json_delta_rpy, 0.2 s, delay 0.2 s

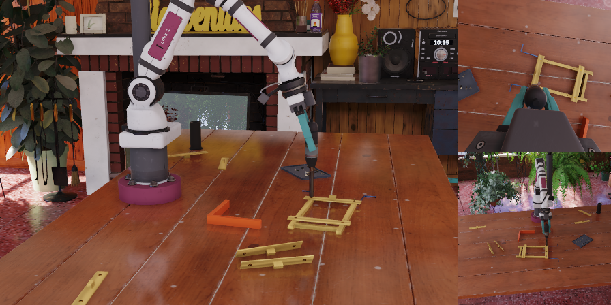R 434 12 154, 32 0 -95, 3 -100 1, 33. Camera 556 -1611 514, -20 95 -23, 98 20 -1

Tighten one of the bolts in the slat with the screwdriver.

{"arm": {"grip": 0.01}}
